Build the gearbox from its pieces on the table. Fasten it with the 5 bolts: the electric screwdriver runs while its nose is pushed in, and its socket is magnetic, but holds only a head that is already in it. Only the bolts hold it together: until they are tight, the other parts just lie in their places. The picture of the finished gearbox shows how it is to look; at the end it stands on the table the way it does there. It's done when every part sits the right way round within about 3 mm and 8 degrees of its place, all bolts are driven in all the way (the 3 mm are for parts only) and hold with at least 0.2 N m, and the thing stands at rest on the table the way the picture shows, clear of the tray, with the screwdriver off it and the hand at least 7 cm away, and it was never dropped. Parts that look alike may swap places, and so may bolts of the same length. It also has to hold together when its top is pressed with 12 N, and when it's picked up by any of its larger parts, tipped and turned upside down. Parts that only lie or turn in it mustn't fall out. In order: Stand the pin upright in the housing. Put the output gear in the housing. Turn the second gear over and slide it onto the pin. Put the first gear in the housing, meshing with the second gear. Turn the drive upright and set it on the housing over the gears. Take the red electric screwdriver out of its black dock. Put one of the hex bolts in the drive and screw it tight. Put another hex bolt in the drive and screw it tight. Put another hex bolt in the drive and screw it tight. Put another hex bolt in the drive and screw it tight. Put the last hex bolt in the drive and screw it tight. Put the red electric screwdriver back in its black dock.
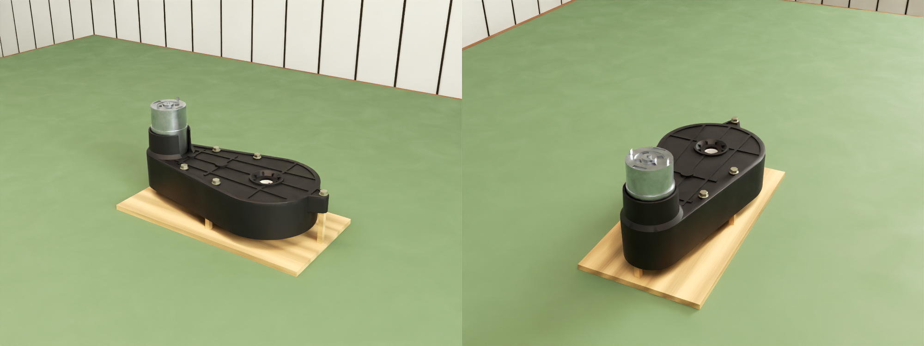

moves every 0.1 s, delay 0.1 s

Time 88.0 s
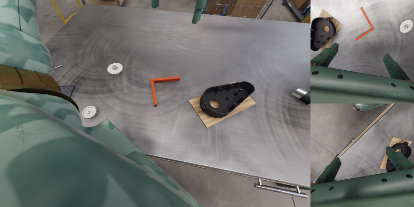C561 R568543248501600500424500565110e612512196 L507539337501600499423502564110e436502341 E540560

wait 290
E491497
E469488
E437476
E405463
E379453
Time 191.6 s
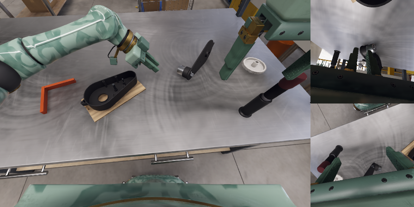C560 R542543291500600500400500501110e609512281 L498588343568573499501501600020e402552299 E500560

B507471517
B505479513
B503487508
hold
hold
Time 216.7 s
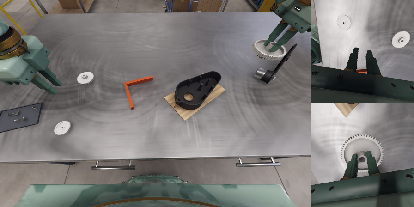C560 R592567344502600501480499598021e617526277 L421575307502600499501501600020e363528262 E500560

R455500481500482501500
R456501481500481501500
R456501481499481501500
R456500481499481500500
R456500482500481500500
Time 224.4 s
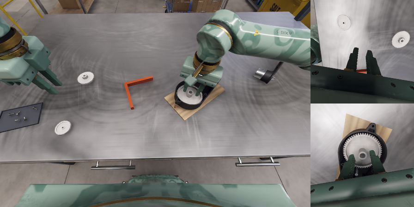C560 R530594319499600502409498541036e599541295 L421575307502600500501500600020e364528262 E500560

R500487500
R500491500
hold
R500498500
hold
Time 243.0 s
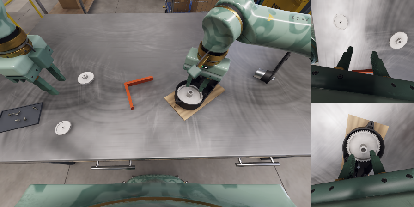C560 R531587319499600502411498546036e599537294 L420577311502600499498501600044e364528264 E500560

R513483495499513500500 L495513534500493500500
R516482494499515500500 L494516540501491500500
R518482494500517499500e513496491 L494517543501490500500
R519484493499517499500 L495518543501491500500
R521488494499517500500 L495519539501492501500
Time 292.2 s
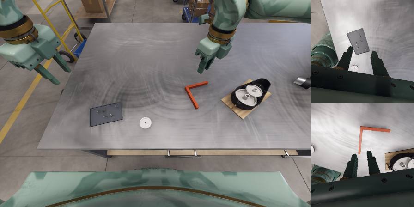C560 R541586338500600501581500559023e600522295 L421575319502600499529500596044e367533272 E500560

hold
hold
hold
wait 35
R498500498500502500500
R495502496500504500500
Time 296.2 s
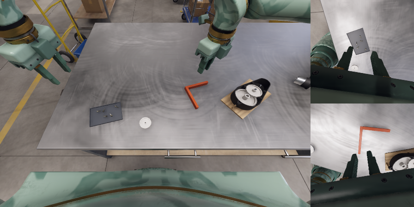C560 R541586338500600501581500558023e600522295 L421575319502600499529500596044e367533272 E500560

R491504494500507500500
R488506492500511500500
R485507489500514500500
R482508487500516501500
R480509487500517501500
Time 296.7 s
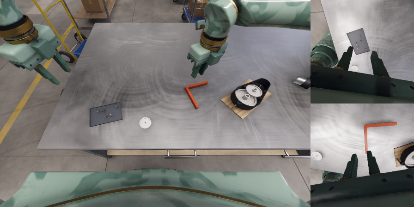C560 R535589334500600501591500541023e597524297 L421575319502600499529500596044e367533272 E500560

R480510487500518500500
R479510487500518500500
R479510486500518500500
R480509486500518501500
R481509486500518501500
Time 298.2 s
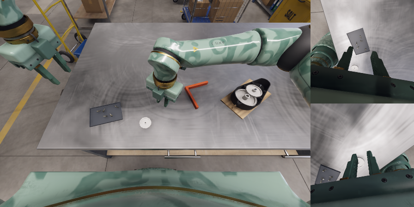C560 R501605312500600500581500442037e574542308 L421575319502600499529500596044e367533272 E500560

R479510486500518500512
R479510486500518500500
R479509486500518500500
R480508486500518500500
R481509488500516501500
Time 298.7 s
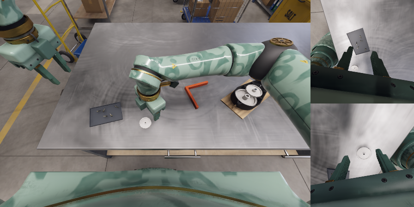C560 R489611305500600500556500417064e562550309 L421575319502600499529500596044e367533272 E500560

R483511489500514501500
R487513491500511500500
R491512494500507500500
R495511496500504500500
R498510498500502500500
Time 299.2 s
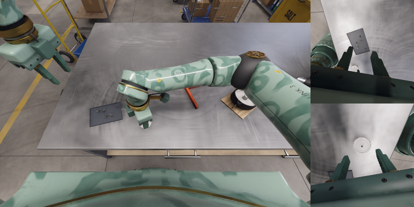C560 R482617300500600500537500407064e554557308 L421575319502600499529500596044e367533272 E500560

R499507499
hold
hold
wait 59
R500500500500499500500
R501501500500495500500
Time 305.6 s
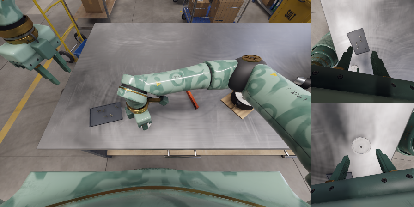C560 R481620300500600500537500407064e553559307 L421575319502600499529500596044e367533272 E500560

R501503500500490500500
R501504500500486501500
R502504499500483501500
R503505499500481500500
R502505499500482500500
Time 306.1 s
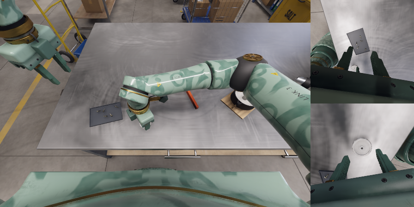C560 R482622300499600499555500416064e554559307 L421575319502600499529500596044e367533272 E500560

R501506499500484500500
R501508499500486500500
R501511499500491501500
R501512499500495501500
R501509500500498500500
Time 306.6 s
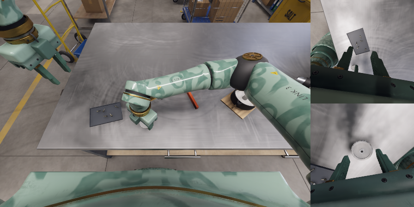C560 R482626299499600499576500435064e554559307 L421575319502600499529500596044e367533272 E500560

R500505500
hold
hold
R501499500500500500460
R501499500500500500460
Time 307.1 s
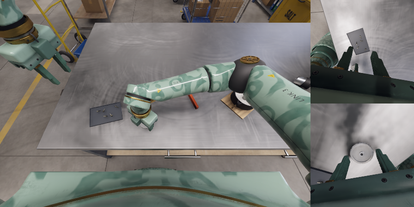C560 R482629299499600499577500436064e554560307 L421575319502600499529500596044e367533272 E500560

R500500499500500500460
R500500499500500500490
R500499500500500500490
R500499500500500500490
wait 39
R500498499
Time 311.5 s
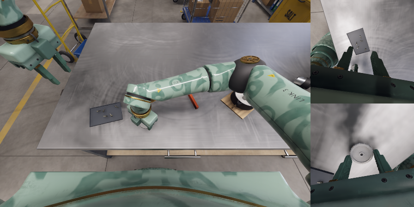C560 R483629299499600499577500436054e554560307 L421575319502600499529500596044e367533272 E500560

R500495499
R500489500
R500482500
R500476499
R500470499
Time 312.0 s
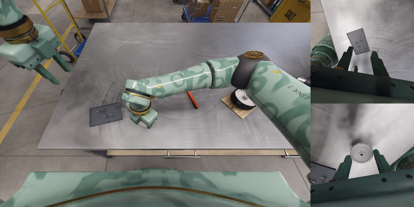C560 R482623299499600499577500436054e554557308 L421575319502600499529500596044e367533272 E500560

R500467500
R501468500
R500472500
R500478500
R500486500
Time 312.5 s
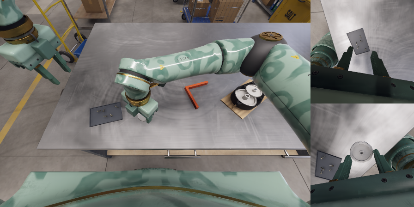C560 R482607299499600499577500436053e555547310 L421575319502600499529500596044e367533272 E500560

R500494499
hold
hold
hold
B500499500
B500493500
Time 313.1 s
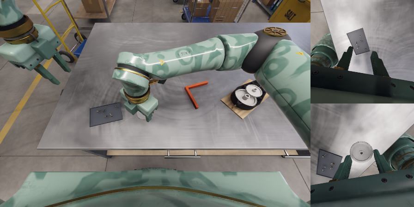C560 R483604299499600499577500436053e555545310 L421575319502600499529500596044e367533272 E500560

B500485500
R502499500 B500476500
B500468500
B500461500
B499455500
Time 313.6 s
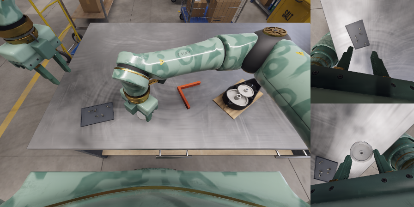C560 R482604299499600499577500436053e552545310 L421575319502600499529500596044e365533272 E500560

B499449500
B500443499
B500439499
B500436500
B500433500
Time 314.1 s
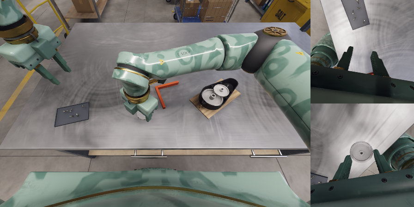C560 R482604299499600499577500436053e551545310 L421575319502600499529500596044e363533271 E500560

B499432500
B499433499
B500434499
B500436500
B499439500
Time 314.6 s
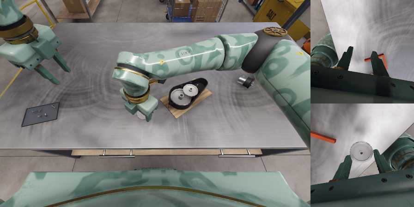C560 R482604299499600499577500436053e551545310 L421575319502600499529500596044e363533272 E500560

B499444500
B500449500
R499500500 B500455500
B500462499
B500470499
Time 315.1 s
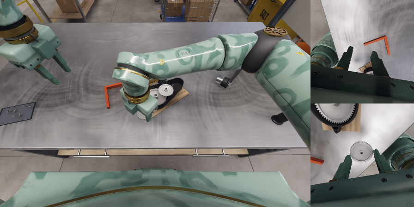C560 R482604299499600499577500436053e552545310 L421575319502600499529501596044e364533271 E500560

B500478500
B500486500
hold
hold
hold
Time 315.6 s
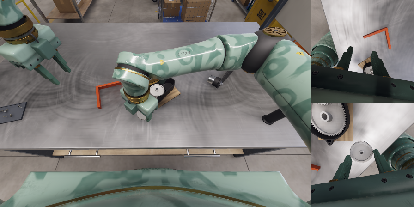C560 R482604299499600499577500436053e554545310 L421575319502600499529500596044e366533272 E500560

hold
hold
hold
hold
hold
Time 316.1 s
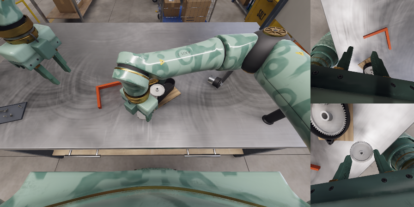C560 R482604299499600499577500436053e555545310 L421575319502600499529500596044e367533272 E500560

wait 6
R501499501500499500500 L502500500500501500460
R503499505500497500500 L507503501501503498460
R506500511500494500500 L514507502503505496463
R510500517500490500500 L520510503505507495500
R513500523500488500500 L526513505506510493500
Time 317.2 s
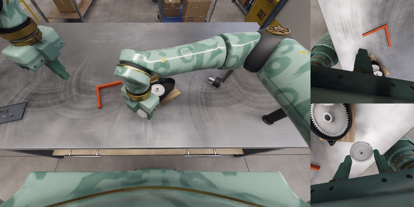C560 R484604302499600499580500440053e556544310 L424577319505600501533498594000e367534272 E500560

R515500529501485500500 L532516506507512492500
R516500532501483500500 L535518507509513491500
R517499534501482500500 L536518507510514491500
R518499535500482500500 L536517507511514491500
R518499536500482500500 L537517506512514492500
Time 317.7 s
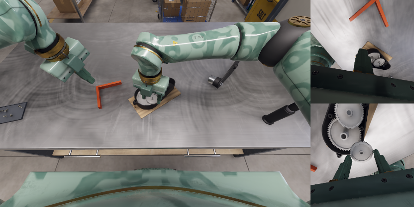C560 R492604318500600499594500467053e564540310 L441586323521597512552479583000e370543276 E500560

R517499536501482500500 L538518506512514492500
R517499534501482500500 L538519507512513492500
R516499533501483500500 L538519507513512493500
R514499529501485500500 L539518507514512493500
R512500524501487500500 L539517508514513493500
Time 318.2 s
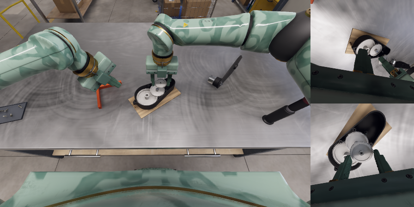C560 R501604337500600499600500500053e567536310 L462596327539589525565455561000e377557280 E500560

R509500518501490500500 L537516508514512494500
R506499513500490500500 L535516508514511494500
R503498506500481500500 L531514506513509495500
R501498501501470500500 L526511505511507496500
R501499499501460500500 L520508503509505497500
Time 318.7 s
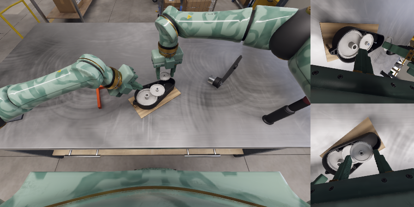C560 R506604346500600499596501527053e567535310 L482605331554576536569436532000e386571282 E500560

R500500499500453500500 L513506502508506500500
R500500499499450500500 L506503501511511504500
R500499499500449500500 L502500500515517509500
R500499499500450500500 L500499499519523513500
R500500500500450500500 L500499499522527516500
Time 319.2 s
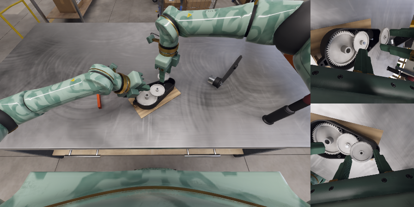C560 R506604346500600499541500591053e566532310 L488608333559571539576435504000e389575283 E500560

R500500500500449500500 L500500499524529517500
R500499500500449500500 L500499499524530517500
R499499499500449500500 L500499499524530517500
R500500500500449500500 L500499499523528516500
R500500500500450500500 L500500499519523513500
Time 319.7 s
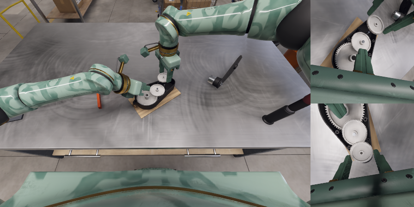C560 R507604346501600500447500585053e565529310 L488608332558571540574474439000e387568286 E500560

R500499500500450500500 L500501500514517510500
R500499499500449500500 L501503501507509505500
R500499499500451500500 L504506502
R500499499500460500500 L506510503
R500500499500471500500 L508512504
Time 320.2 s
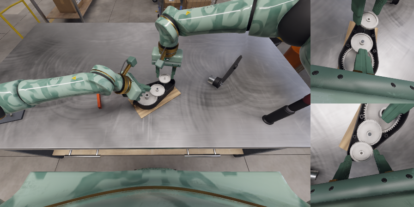C560 R507604347500600500400500506053e564527310 L489609333558571540557499418000e388566288 E500560

R500502499500485499500 L508512504
R500505499500495499500 L507511504
R500509499500499500500 L505509504
R500511500 L504506502
R500511500 L502503500
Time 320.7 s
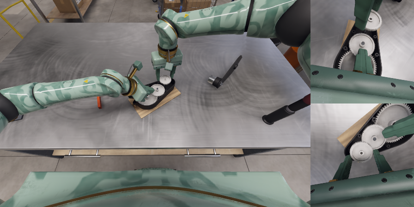C560 R506607347501600500402501478053e563528310 L493616336558571540558499418000e392570289 E500560

R500510499
R500508499
R500506499 L500499500
R500503499
hold
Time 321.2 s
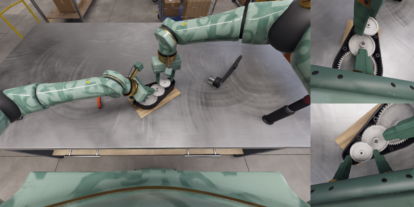C560 R506612347500600500402500478053e563531310 L493617336558571540558499418000e393570289 E500560

hold
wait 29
R500500500
R500500501499502500500 L499501500
R500501501498504500500 L499502500
R500501501498505500500 L500502500
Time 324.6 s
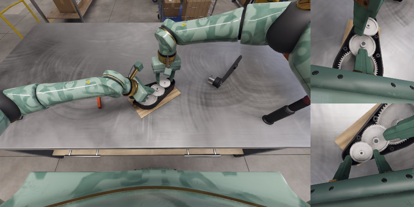C560 R506612347500600499402500480053e562532310 L493617336558571540558499418000e393570289 E500560

R500501500498504500500 L500502500
R500502500 L500502500
R500503500 L499502500
R500503500
R500503499 L500501500
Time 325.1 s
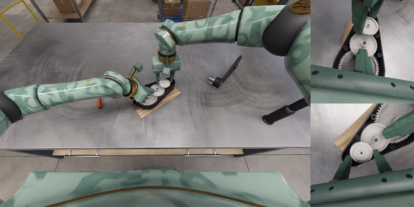C560 R506614348500600497401500485053e561533310 L493618336558571540558499418000e393571289 E500560

R500503500
R500502500500499500500
R499501500500496500500
R499501499500494500500
R500500499500493500500
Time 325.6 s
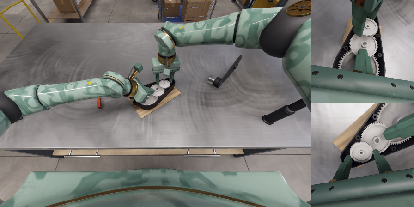C560 R506615348501600497402500481053e561534310 L493619336558571540558499418000e393571289 E500560

R501500499500497500500
R501500500500505500500
R501500501500511500500
R501500501500514500500
R500500500501510500500
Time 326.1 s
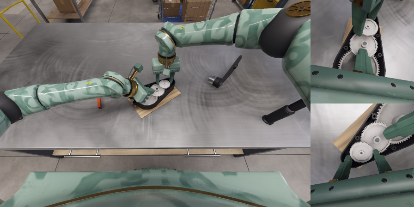C560 R507616348500600496401500487053e561534310 L493619336558571540558499418000e393571289 E500560

R500500500501501500500
R500500500500494500500
R500500500500490500500
R500501500500490500500
R500501500500496500500
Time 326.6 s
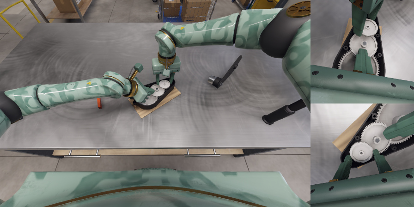C560 R506616348500600497402500482053e561534310 L493619336558571540558499418000e393571289 E500560

R500502500
hold
R500501500500499500500
R500501500500498500500 L500498499
R500501500501498500500 L500497500
